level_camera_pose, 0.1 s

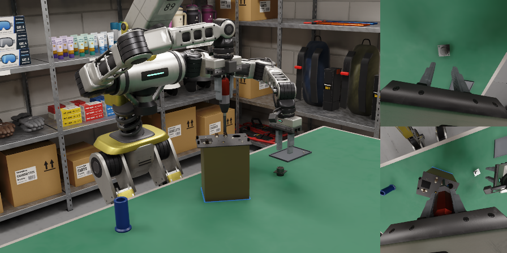R 97 339 1416, 0 100 -1, 81 1 59, 33. L 316 565 1518, 0 100 0, -59 1 81, 40. Base. Camera 1420, -1 30 95, 100 4 0
R524585604500600499581501559033 L579641629500600500441501581040 B500500500

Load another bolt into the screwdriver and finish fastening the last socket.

R524586604500600500581500559023
